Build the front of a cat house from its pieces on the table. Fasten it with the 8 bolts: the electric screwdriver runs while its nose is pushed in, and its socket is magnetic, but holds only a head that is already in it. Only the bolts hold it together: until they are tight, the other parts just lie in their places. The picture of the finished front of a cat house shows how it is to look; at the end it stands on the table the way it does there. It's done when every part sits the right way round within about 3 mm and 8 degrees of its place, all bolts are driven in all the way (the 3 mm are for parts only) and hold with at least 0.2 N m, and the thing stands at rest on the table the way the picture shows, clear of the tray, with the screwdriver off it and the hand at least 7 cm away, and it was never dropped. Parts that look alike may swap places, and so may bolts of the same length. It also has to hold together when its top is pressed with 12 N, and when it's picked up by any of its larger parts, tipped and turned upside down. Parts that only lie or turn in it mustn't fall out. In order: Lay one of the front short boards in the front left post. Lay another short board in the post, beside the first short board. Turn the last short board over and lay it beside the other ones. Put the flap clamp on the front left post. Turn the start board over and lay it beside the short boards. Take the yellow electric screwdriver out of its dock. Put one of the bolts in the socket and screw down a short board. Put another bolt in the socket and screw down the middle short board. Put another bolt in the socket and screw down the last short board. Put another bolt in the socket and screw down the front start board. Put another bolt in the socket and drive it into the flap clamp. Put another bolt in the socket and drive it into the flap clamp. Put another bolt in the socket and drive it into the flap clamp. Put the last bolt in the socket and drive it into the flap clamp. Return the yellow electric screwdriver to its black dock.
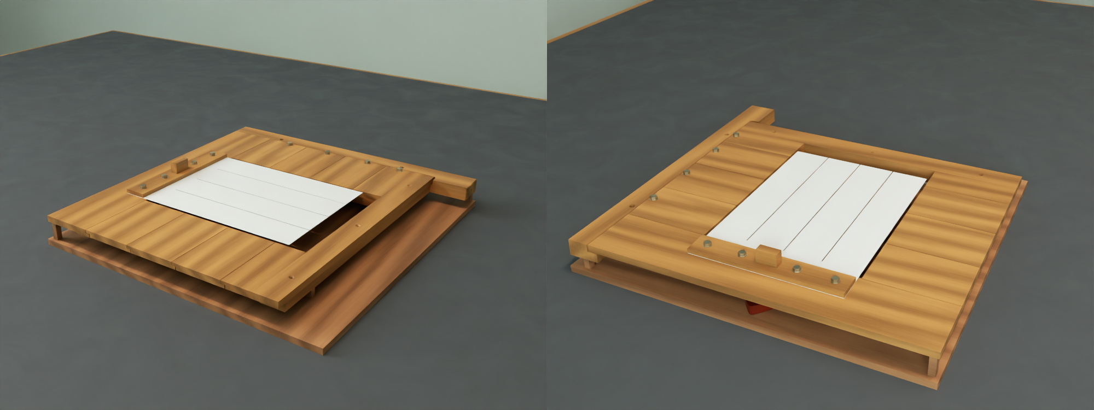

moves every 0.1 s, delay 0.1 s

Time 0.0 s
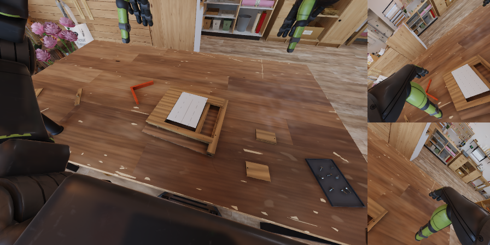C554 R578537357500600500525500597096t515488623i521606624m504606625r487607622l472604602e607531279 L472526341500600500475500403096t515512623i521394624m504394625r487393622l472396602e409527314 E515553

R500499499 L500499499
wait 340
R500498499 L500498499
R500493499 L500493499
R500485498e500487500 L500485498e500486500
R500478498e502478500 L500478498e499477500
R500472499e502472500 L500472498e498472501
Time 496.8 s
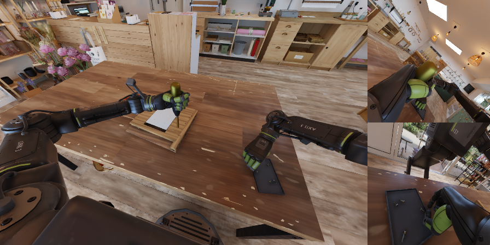C547 R576631305498597476424482437000t518536606i519557608m507543574r490540566l479539559e613557272 L504567335573492432434517427000t536435602i519465572m506467572r491471569l479472567e394568305 E517547

R501505497501499500500
hold
hold
hold
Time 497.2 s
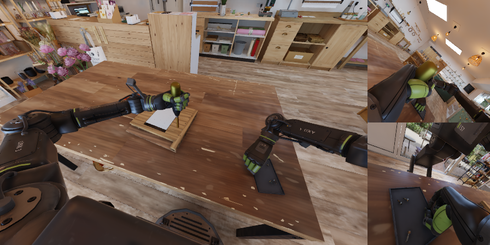C547 R577633304499597477425484435000t518536606i519557608m507543574r490540566l479539559e613558271 L504567335573492432434517427000t536435602i519465572m506467572r492471569l479472567e394568305 E517547

Li503492483
Re501508498
hold
R501500499 Lt498494496m499489484l500488481
R500501499 Lr498487482
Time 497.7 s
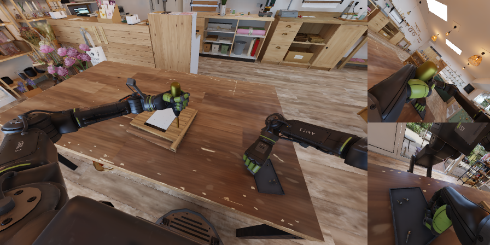C547 R576633304499597477425484435000t518536606i519557608m507543574r490540566l479539559e613560270 L504567335573492432434517427000t537435602i520465572m506467572r492471569l479472567e394568305 E517547

R500501499
R500501499 Ll499489481
Li502492483
R500501499i499501501
Ll499489481
Rt500504500i500496501
hold
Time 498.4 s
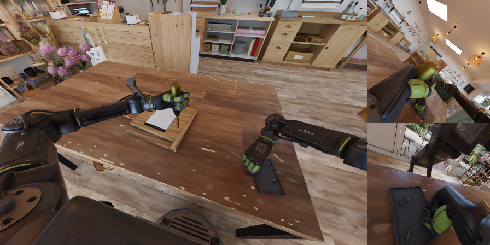C547 R577634304499597477425484435000t518537606i519557607m507543574r490540566l479539559e613560271 L504567335573492432434517427000t537435601i520465572m505467572r491471569l479472567e394568305 E517547

Rt500504500 Lm500489484
Rt500504500i500497500
Rt500500499i500499500 Lt497494497
Rt500502498i500497499m500500499r500501499l500500499
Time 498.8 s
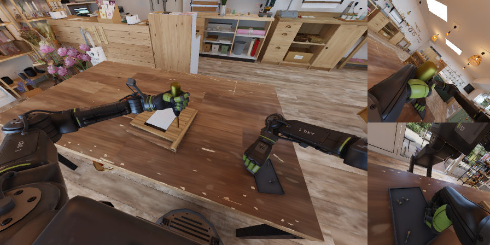C547 R576634304499597477425484435000t518541607i519553607m507543574r490540566l479539559e613560271 L505567335573492432434517427000t537435601i520465572m505467572r491471569l479472567e394568305 E517547

R501501499t501503498i501496498m500500497r500500497l500500497
Ri501495498l501500497 Ll498489481
Rt500503499i500497499m500500497r500500497
Ri500497499m500500497r500500497l501501498e502515495
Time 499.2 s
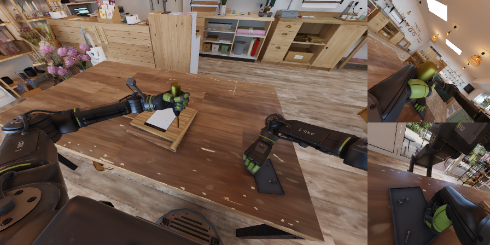C547 R576634304499597477425484435000t518541606i519552607m507544571r490540563l479539557e613560271 L505567335573492432434517427000t537435602i520465572m505467572r491471569l479472567e394568305 E517547

Rm500500497l500500498 Ll499489481
Rm500500497r500501497l500500498 Li501492483
Rm500500497l500501498
Rm500501498
Rr500501499
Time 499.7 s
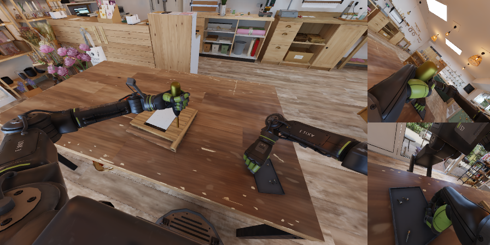C547 R576634304499597477425484435000t517541606i519552607m507544566r490541559l478540554e614563269 L505566335573492432434517427000t536435602i519465572m505467572r491471569l479472567e394568305 E517547

R501500499r500501499 L501497498
R501498499 L504494496500502500500
R499494498499500500500 L508488492500504498500m500489483
R496489496497502501500 L515480487500506497500
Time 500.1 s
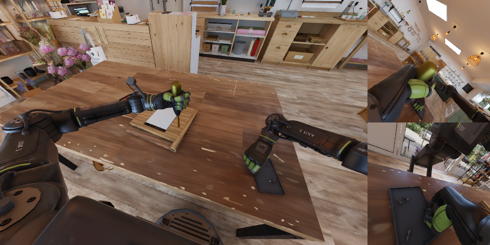C547 R577633304499597477425484435000t517541606i519552607m507545566r490542558l478541553e614563269 L505565334572491431433517428000t536435602i519465572m505467572r491471569l479472567e395568305 E517547

R493485493495504501500t501504498i501496498m500500499r500501499l500500499 L519473483500508496500i502492483
R488483488492507502500m500500498r500501498 L522468480500510496500
R483483485489510503500l500501498 L524465479500510496500
R480484484486511503500m500500498 L525464478500509497500
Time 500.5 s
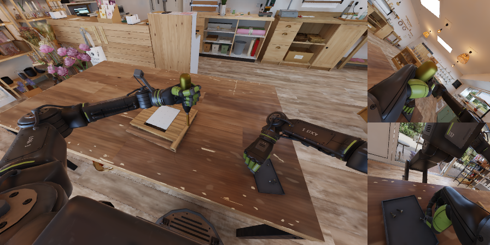C547 R572627300495595468421477443000t518541606i520552607m507545564r490542557l478541552e615562268 L513554327562486423426521437000t536435602i519465572m505467572r491471569l479472567e400567310 E517547

R478484484485512504500 L524463478500509499500e520485517
R478483486485512504500r500501499 L523463479501508501500e519472517
R478483489486512504500 L523463478502506503500e518462515
R478483490486512504500 L523464478502504504500e516457511
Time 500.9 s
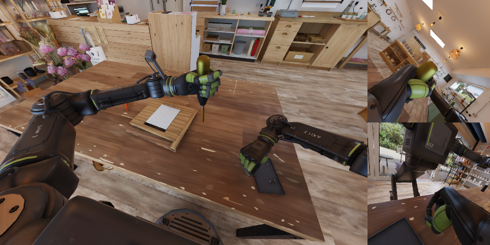C547 R562619293484585450414462464000t518541606i520552607m507545563r490543556l478542551e616563266 L523538318551485415418522447000t536435602i519465572m505467572r491471569l479472567e408560317 E517547

R479483492485512503500e502502497 L522465478502503504500e516454508
R479484494485512503500 L520468480503501505500e515455504
R479485495485512504500 L517473483502500505500e512461500
R480481498486512504500 L512476487502500503500
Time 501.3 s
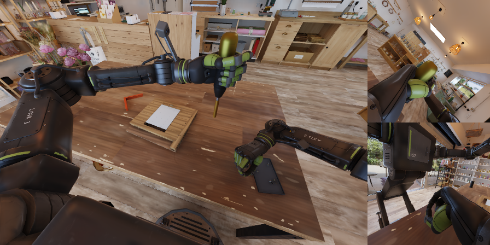C547 R552612290470571437412453489000t518541606i520552607m507545563r490543556l478542551e617564265 L532525309548490413415518451000t536435602i519465572m505467572r491471569l479472567e415543321 E517547

R481484499485512503500 L507488492502500503500e506481498
R481484502486512503500 L502494497
R482484504486512504500 Ll500488481
R482484505486512504500 L499498499501499500500i503492483
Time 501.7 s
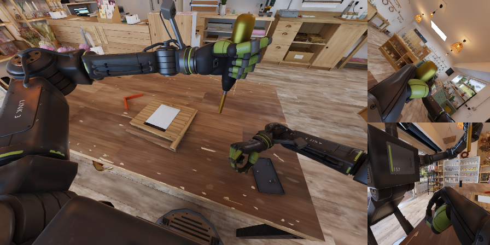C547 R544604291455555430415449515000t518541606i520552607m507545563r490543556l478542551e618565263 L535520307548492413414516451000t536435602i519465572m505467572r491471569l479472567e418534321 E517547

R483486506485512503500
R485487507485512503500 Lm501489484l499489481
R486488509486513504500
R487489510486513504500
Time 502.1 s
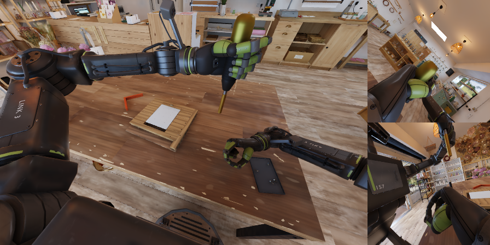C547 R536598294440537429423451541000t518541606i520552607m507545563r490543556l478542551e619567261 L535520307549492413415516450000t537435602i520465572m506467572r491471569l480472567e418534320 E517547

R488489511485512503500
R489490513485512503500 Lm500489484
R489491514486512504500
R491493515486512504500 Li502492483
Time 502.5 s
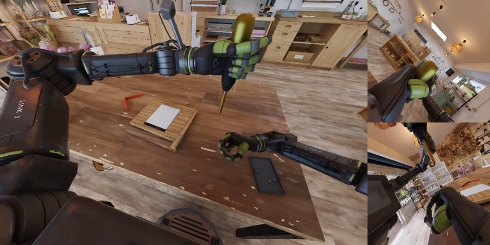C547 R531593300426518435434459564000t518541606i520552607m507545563r490543556l478542551e620569259 L535520307549492413415516450000t537435602i520465572m506467572r491471569l479472567e418534320 E517547

R492494515486512503500
R493496515485512503500 Ll498489481
R494497516485512503500 Lm499489484
R496499517486512503500
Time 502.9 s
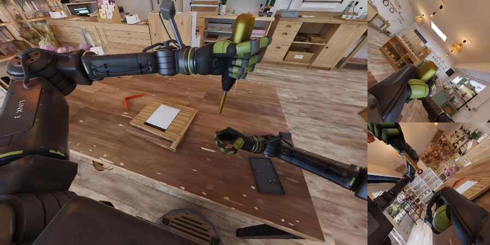C547 R527590307415501447449473581000t518541606i520552607m507545563r490543556l478542551e620572257 L535520307549492413415516450000t537435602i520465572m506467572r491471569l479472567e418534320 E517547

R497500518486513503500
R498502517485513504500 Ll499489481
R499502516486512504500
R500500514488510503500
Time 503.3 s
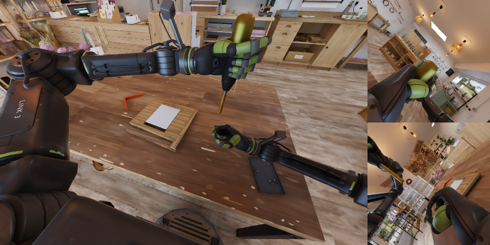C547 R526590316407487464466489593000t518541606i520552607m507545563r490543556l478542551e620575255 L535520307549492413415516450000t537435602i520465572m505467572r491471569l479472567e418534320 E517547

R500497511491507502500
R500495505495504501500
R500495502498502500500
R500496500
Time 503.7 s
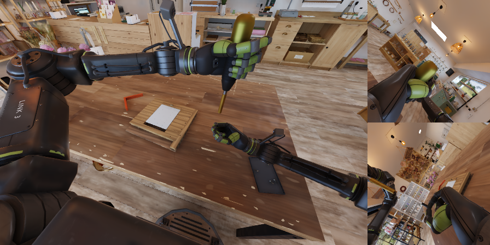C547 R526589321405481475474499597000t518541606i520552607m507545563r490543556l478542551e621576254 L535520307549492413415516450000t537435602i520465572m505467572r491471569l479472567e418534320 E517547

hold
hold
R499499499 Lm500489484
Lr499486481
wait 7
Li501492483l499488481
hold
hold
Lt497494497
hold
hold
Lt497494496l499489481
Li502492483
hold
Lr498486482
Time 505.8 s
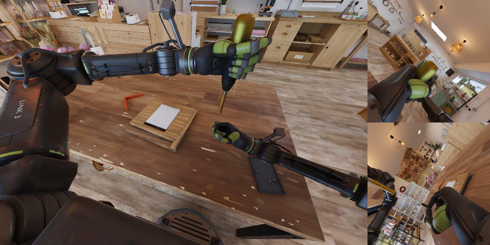C547 R526589321405481475475500597000t518541606i520552607m507545563r490543556l478542551e621576254 L535520307549492413415516450000t536435602i519465572m505466572r492472568l479472567e418534320 E517547

hold
hold
Lr498486483
hold
hold
Lr498486484
Li503492483
hold
Lm501489483
hold
hold
Lr498485484
Lm500489483
hold
Lt498495497l498489481
hold
hold
Ll499489481
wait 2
Lm499489483r499486483
R499498497502499500500t500501499i500499499m499500503r500498502l501499502
R499497494505497499500t500498500i499503500m499498507r500498504l501497504 Li502492482
R499495490508493498500t500496501i499505501m500498508r500498509l501498507
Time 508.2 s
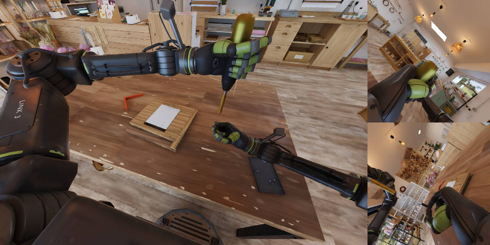C547 R526589321405481474474499597000t518541606i520552607m507544564r490543556l478542551e621576254 L535520307549492413415516450000t537435602i520465572m505467572r491471569l479472567e418534320 E517547

R499494486511491498500m500500505l500499506e499491508
R499495484513490498500m500500503
R500496483514489498500t500499500i500501500m500500502r500500502l500500502
R502496483514488498500m500500502
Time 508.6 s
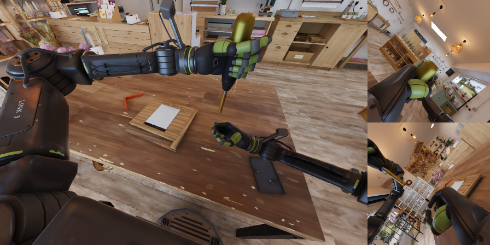C547 R526587315409489461463485592000t518537607i519557608m506543571r490541565l479539559e621572256 L535520307549492413415516450000t537435602i520465572m505467572r492471569l479472567e418534320 E517547

R503497483515488497500m500501502 Lr498487482
R503499483515488497500 Lm500489483
R504501483514488498500
R506503484514488498500m500500501
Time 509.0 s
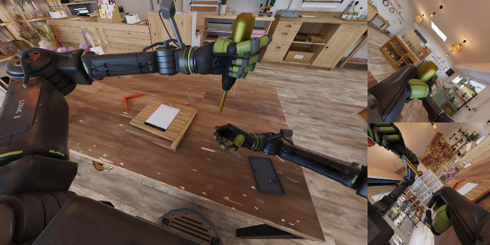C547 R527587307417502445447468579000t518537606i519557608m506543573r490541566l479539559e620570258 L535520307549492413415516450000t537435602i520465572m505467572r491471569l479472567e418534320 E517547

R507504485514488497500
R507504486514489497500
R508505486515489498500
R510507487515488498500
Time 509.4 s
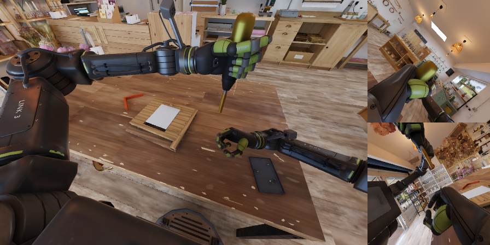C547 R531589300427518434434456561000t518537606i519557608m506543574r490541566l479539559e619568261 L535520307549492413415516450000t537435602i520465572m505467572r491471569l479472567e418534320 E517547

R512508488515488498500
R512508489514488497500
R512509490514488497500
R513510492514488497500
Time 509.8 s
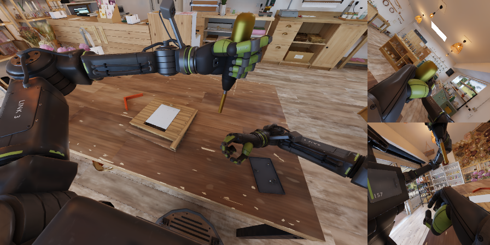C547 R536594295440535428424448538000t518537606i519557608m506543574r490541566l479539559e618567263 L535520307549492413415516450000t537435602i520465572m505467572r491471569l479472567e418534320 E517547

R514510493514488498500
R516511494514489498500
R516512496514489498500 Li501492483
R517513498515488497500 Ll499489480
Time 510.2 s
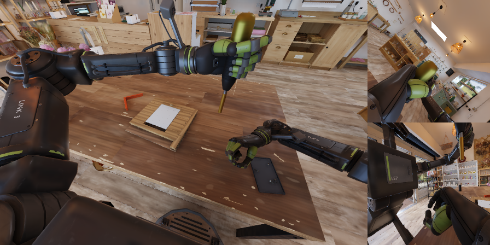C547 R543599292454552428418445513000t518537606i519557608m506543574r490541566l479539559e617566265 L535520307549492413415516450000t537435602i520465572m505467572r491471569l479472567e418534320 E517547

R517514499515488497500
R518514501514488497500
R518513503514488497500 Lr498487481
R518513505514488498500 Li502492483
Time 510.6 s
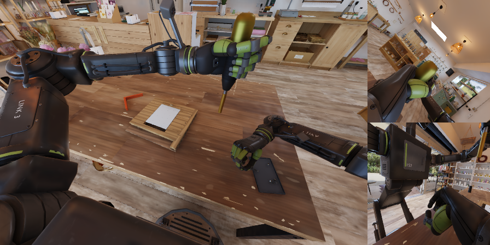C547 R551607293468569435416448487000t518537606i519557608m506543574r490541566l479539559e615565267 L535520307549492413415516450000t536435602i519465572m505467572r491471569l479472567e418534320 E517547

R519513506515488498500
R520513508515489497500
R520514510515489497500
R519514512514488497500 Lr499486482
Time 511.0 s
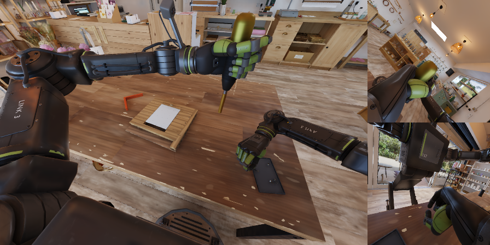C547 R560613296481582447418457462000t518537606i519557608m506543574r490541566l479539559e614563269 L535520307549492413415516450000t536435602i519465572m505467572r491471568l479472567e418534320 E517547

R518513514514488497500
R518512514514489497500e494494507
R517512513513490498500
R514514511511492498500
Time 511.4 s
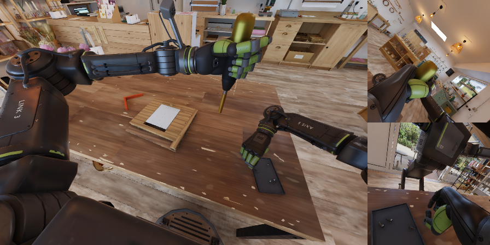C547 R569621303492592462425470441000t518537606i519557608m506543574r490541566l479539559e612563272 L535520307549492413415516450000t536435602i519465572m505467572r492472567l479472567e418534320 E517547

R510515508507494498500
R505510504504497499500
R501506501
Lt497495498r498486484
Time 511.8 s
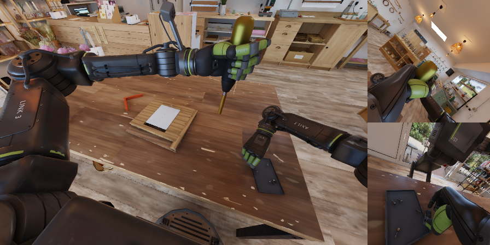C547 R574627307497596473431478431000t518537606i519557608m506543574r490541566l479539559e610564273 L535521307549492413415516450000t536435602i519465572m505467572r492472567l479472567e417534320 E517547

hold
Lm501489483
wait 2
Lt497494496
Lr498485484
Li503492483
Lm500489483
Lr498485485
hold
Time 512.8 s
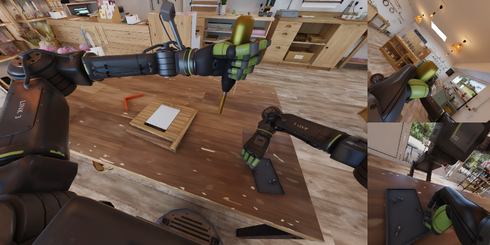C547 R574628307497596473430478431000t518537606i519557608m506543574r490541566l479539559e610564273 L535521307549492413415516450000t536435602i520465572m506466572r491472568l479472567e417534320 E517547

hold
Lt498495497
hold
Lm499489483
Lr499486483
R501500497501498499500t500499500 Li502492483
R503502494502495498500
R505504491504492497500t500498500i500502500
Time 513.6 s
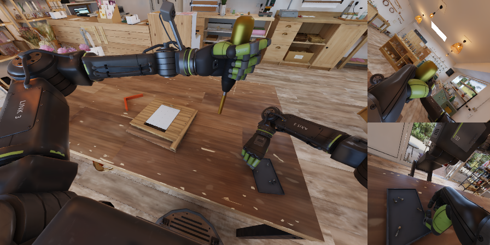C547 R574628307498596474432480430000t518536606i519557608m506543574r490541566l479539559e610564273 L535521307549492413415516450000t537435602i520465572m505467572r491471569l479472567e417534320 E517547

R507506488505489496500
R507507488505490496500
R505507491504493497500 Lr498487482
R503505495
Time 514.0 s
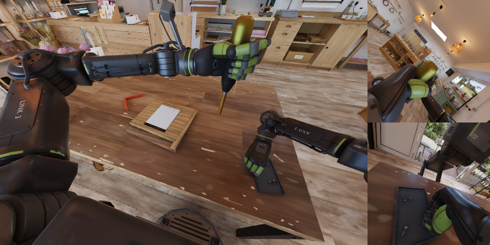C547 R578632303507598481441488420002t517535606i519559608m506543574r490541566l479539559e612563271 L535521307549492413415516450000t537435602i520465572m505467572r491471569l479472567e418534320 E517547

R501504498
R500503499500499500500 Lt497494497
Lm500489484
hold
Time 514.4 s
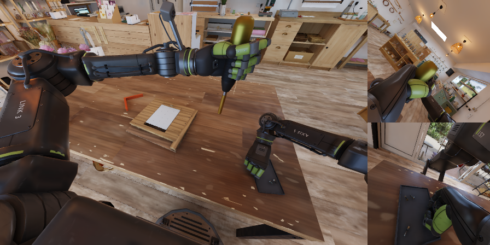C547 R578634302508598482443489418002t517535606i519559608m506543574r490541566l479539559e613563270 L535521307549492413415516450000t537435602i520465572m505467572r491471569l479472567e417534320 E517547

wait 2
Re500507498 Lt498494496
Ll499489481
R500500499
R500501499
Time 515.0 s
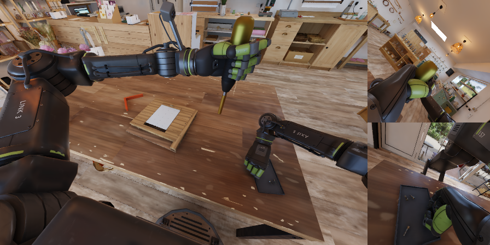C547 R578634302508598482443489418002t517535606i519559608m506543574r490541566l479539559e613565270 L535521307549492413415516450000t537435602i520465572m505467572r491471569l479472567e418534320 E517547

hold
R499501499
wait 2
Lr499487482
Rt499505501i500495500 Lt497494496
hold
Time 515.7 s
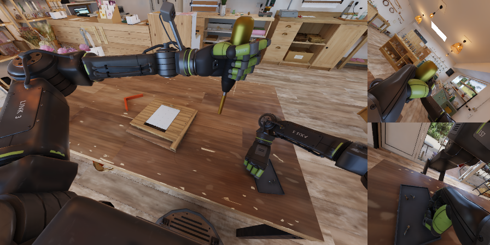C547 R578634302508598482443489418001t518535606i519559608m506543574r490541566l479539559e613565270 L535521307549492413415516450000t537435602i520465572m505467572r491471569l479472567e418534320 E517547

Ri501495500
Rt500497500i500499499 Lm501489483r498487481
R500501498t501499499i501497498m500500498r500500499l500500499
Rt501501498m500500497r500500497l500500497
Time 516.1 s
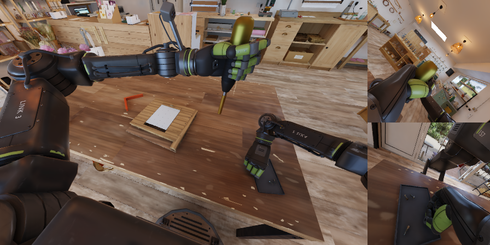C547 R578634302508598482443489418000t517538606i519555608m506543574r490541566l479539559e613565270 L535521307549492413415516450000t537434601i520465572m506467572r491471568l479472567e418534321 E517547

Rt501502499i501496499m500500497 Lt497495497i501492483
Rt500503499i500497499m500500497r500500497l501500497 Lm500489483
Ri500496498m500500497r500500497l501501498
R500500499m500500497l501501498 Lt497495498r498486483
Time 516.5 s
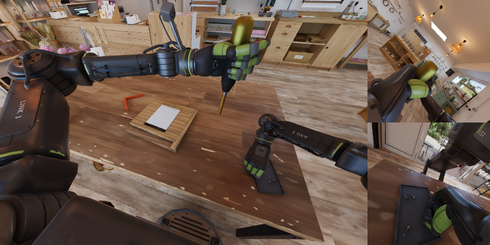C547 R578634302508598482443489418000t518538605i519554608m506543570r490541562l479539556e613565270 L535521307549492413415516450000t536434601i519465572m506466572r491472567l479472567e418534320 E517547

Rm500500497r500500497l500500498
Rm500500497l500500498
Rm500500497r500501497l500500498 Li502492483r499486484
Rm500500497l500501498e500515496
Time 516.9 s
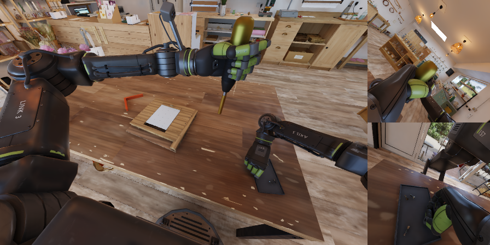C547 R578634302508598482443489418000t517538605i519554608m507544566r491541559l479540553e613565270 L535521307549492413415516450000t536435602i519465572m506466572r491472567l479472567e418534321 E517547

Rr499501498 Lm500489483
Rt501504499m500501498r499501498l500501499 Lr498485484
R500498499l500501499
R500496498m500501499r500501499
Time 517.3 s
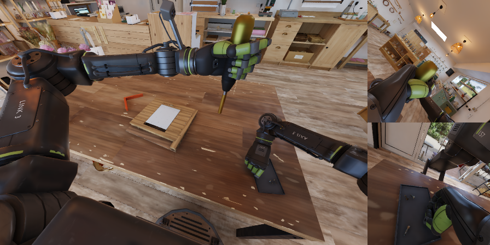C547 R578634302508598482443489418000t517538605i519554608m507544564r490542556l479541552e613569269 L535520307549492413415516450000t536435602i519465572m506466572r491472567l479472567e418534320 E517547

R501492498t501504498 Lr498485485
R504490497500501500500 Lt498494496
R508492494r500501500 Li503492483
R510496491 Lm499489483
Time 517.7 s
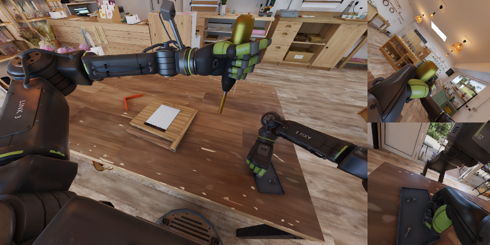C547 R580631301508598482443489419000t518538606i519554608m507545563r490542556l478542551e614567268 L535520307549492413415516450000t536435602i519465572m506466572r491471568l479472567e418534320 E517547

R509500492
R506503495 Lt498494497
R503505497
R500506499
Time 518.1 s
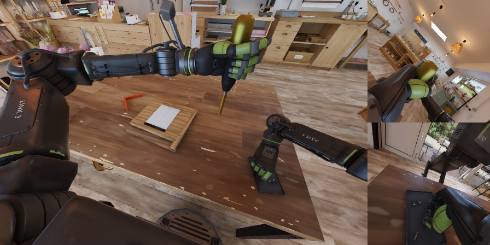C547 R583632299508598482443489419000t518538606i519554608m507545563r490543556l478542551e616567265 L535520307549492413415516450000t537435602i520465572m505467572r491471569l479472567e417534320 E517547

R499504499
R499502499 Lm500489483r499486483l499489480
hold
hold
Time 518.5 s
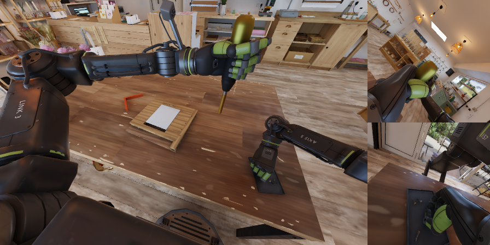C547 R583634299508598481443489419000t518538606i519554608m507545563r490543556l478542551e616568265 L535520307549492413415516450000t537435602i520465572m505467572r491471569l479472567e418534320 E517547

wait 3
Rt500502499i500498499 Li502492483
Rt500501500i500499500 Lr498487482
Rt500498500i500502500
Rt500497500i500503500 Lt497494496
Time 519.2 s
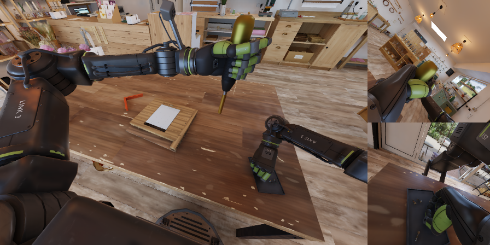C547 R583634299508598482443489419000t518538606i519555608m507545563r490543556l478542551e616568265 L535520307549492413415516450000t537435602i520465572m505467572r491471569l479472567e418534320 E517547

Rt500497500
hold
R500498499
R500495500t500498501
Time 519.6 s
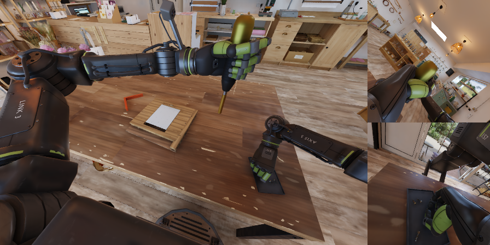C547 R583634299508598482443489419000t518536605i519557608m507545563r490543556l478542551e616568265 L535520307549492413415516450000t537435602i520465572m505467572r491471569l479472567e418534320 E517547

R498492501501500499500t500500501i500501500m500500501r500500501l500500501
R495489502502500498500m500499505r500498503l501498503
R492488504504500497500t500502500i499500500m500499508r500498507l501498506 Lm500489483
R489489506505501497500
